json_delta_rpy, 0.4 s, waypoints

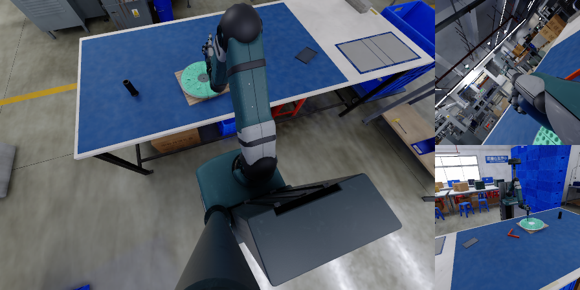R 712 8 228, 82 57 7, 57 -82 2, 0, tips 65 95 80, 21 44 77, 4 43 77. Base. Camera -7 155 733, 34 -12 -93, -33 -95 0

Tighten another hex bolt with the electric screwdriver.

{"arm": {"position": {"x": 0.2, "y": 0.1, "z": -3.6}, "rotation": {"roll": -0.1, "pitch": 0.2, "yaw": -0.1}, "thumb": {"thumb_x": -1.8, "thumb_y": 0.6, "thumb_z": 0.0}, "index": {"index_x": 0.2, "index_y": -0.1, "index_z": -5.7}, "middle": {"middle_x": 0.2, "middle_y": 0.1, "middle_z": -6.7}}}
